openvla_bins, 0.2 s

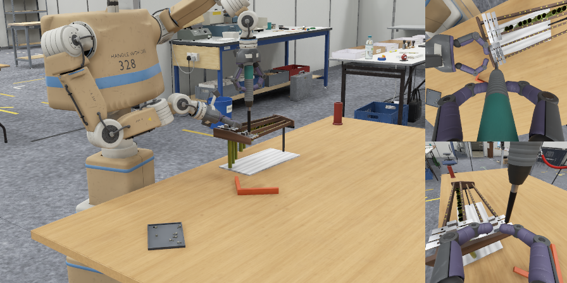R 92 -57 1891, 86 29 43, 36 24 -90, 10, tips 0 -14 130, 0 13 130. L 122 -168 1844, 3 96 27, 86 -16 48, 24, tips 0 22 130, 0 -19 130. Base. Camera 640, -3 -96 -27

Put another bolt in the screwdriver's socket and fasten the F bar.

128 128 128 128 128 128 20 128 128 128 128 128 128 128 131 129 128 128 128 18 128 128 128 128 128 128 128 128 128
